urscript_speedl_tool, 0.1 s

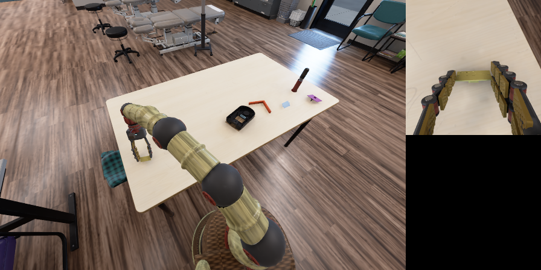R -345 790 418, 12 85 -51, -97 1 -23, 59. Base. Camera 832, 1 81 59, 100 -1 0

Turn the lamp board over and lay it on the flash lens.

speedl(in_tool([0.054, -0.003, -0.053, -0.01, -0.81, 0.01]), a=5)
rq_move(155)
set_base([0.000, 0.000, 0.00])
